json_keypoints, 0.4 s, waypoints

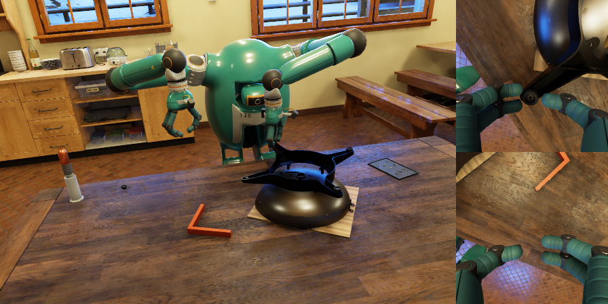R 438 -305 239, 0 0 -100, 48 -88 0, 23, tips 0 -20 129, 12 20 131, -12 19 131. L 389 8 143, -9 2 -100, 86 -50 -9, 23, tips 0 21 129, 12 -19 131, -12 -19 131. Base. Camera 1452 -291 614, -91 11 -41, 15 99 -8
{"right": {"points": [438.4, -305.3, 359.2, 428.1, -286.5, 239.2, 448.7, -323.8, 239.2], "thumb": [0.0, -20.2, 129.3], "index": [11.5, 19.6, 131.0], "middle": [-11.5, 19.4, 130.8]}, "left": {"points": [400.1, 5.2, 262.4, 407.8, -2.5, 141.0, 370.9, 18.9, 144.8], "thumb": [0.0, 20.5, 129.4], "index": [11.5, -19.4, 130.6], "middle": [-11.5, -19.3, 130.5]}, "base": [0.0, 0.0, 0.000]}

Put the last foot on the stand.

{"right": {"points": [410.9, -351.5, 329.2, 403.3, -331.7, 209.2, 418.5, -371.3, 209.2], "thumb": [0.0, -20.1, 129.3], "index": [11.5, 19.6, 131.1], "middle": [-11.5, 19.3, 130.8]}, "left": {"points": [399.9, 5.7, 274.4, 408.5, -3.0, 153.0, 370.2, 19.4, 156.8], "thumb": [0.0, 21.3, 129.5], "index": [11.5, -20.1, 130.5], "middle": [-11.5, -20.1, 130.5]}, "base": [0.4, 0.0, 0.000]}
